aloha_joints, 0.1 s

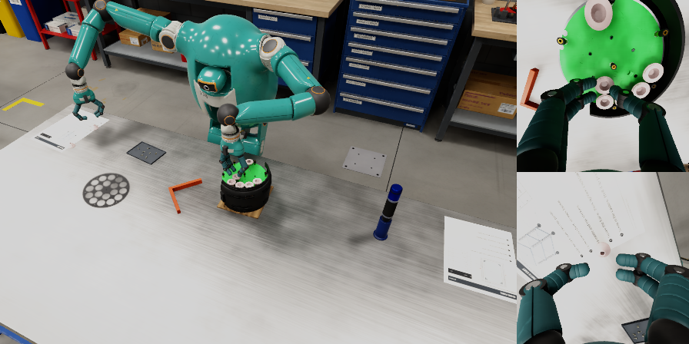R joints 9 109 -32 99 106 -50 -148, 317 -574 60, 1 0 -100, -87 50 -1, 33, tips 0 -26 129, 12 25 130, -12 25 130. L joints 76 68 -57 107 -97 93 133, 465 258 142, 1 6 -100, 21 98 6, 18, tips 0 18 146, 12 -17 147, -12 -17 147. Torso joints 457. Base. Camera 1307 725 1007, -68 -30 -67, -40 91 -1
[1.319, 1.184, -0.999, 1.875, -1.687, 1.626, 2.327, 0.14, 0.000, 0.018, 0.146, 0.012, -0.017, 0.147, -0.012, -0.017, 0.147, 0.162, 1.904, -0.564, 1.732, 1.855, -0.878, -2.589, 0.26, 0.000, -0.026, 0.129, 0.012, 0.025, 0.130, -0.012, 0.025, 0.130, 0.457, 0.000, 0.000, 0.000]

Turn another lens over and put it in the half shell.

[1.339, 1.191, -0.986, 1.877, -1.664, 1.649, 2.328, 0.14, 0.000, 0.018, 0.146, 0.012, -0.017, 0.147, -0.012, -0.016, 0.147, 0.162, 1.904, -0.564, 1.732, 1.855, -0.879, -2.588, 0.27, 0.000, -0.026, 0.129, 0.012, 0.025, 0.130, -0.012, 0.025, 0.130, 0.457, 0.000, 0.000, 0.000]
